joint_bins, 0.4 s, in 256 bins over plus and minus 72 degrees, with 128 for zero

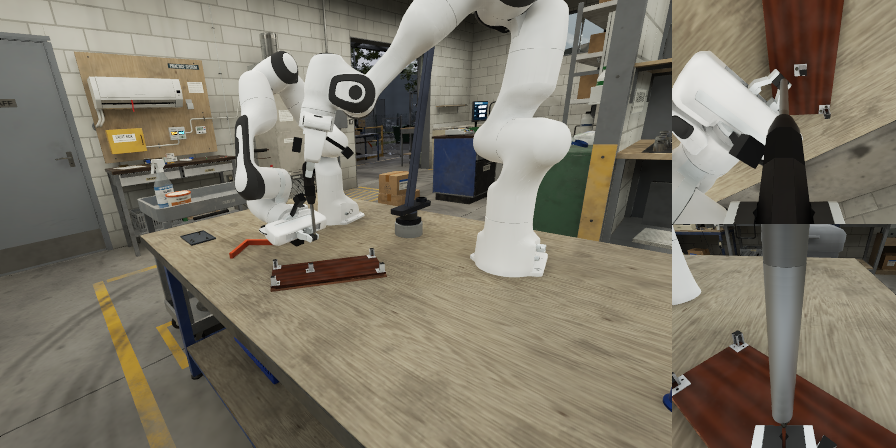R joints -18 31 40 141 95 53 12, 414 -35 860, -8 96 -28, 100 9 0, 2. L joints 31 -8 16 138 -1 36 11, 412 -22 1050, 20 -15 -97, 60 80 0, 28. Camera 923 667 1168, -62 -72 -30, -74 67 -7

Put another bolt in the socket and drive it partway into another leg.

128 128 128 128 128 128 128 0 128 129 128 128 128 127 128 0
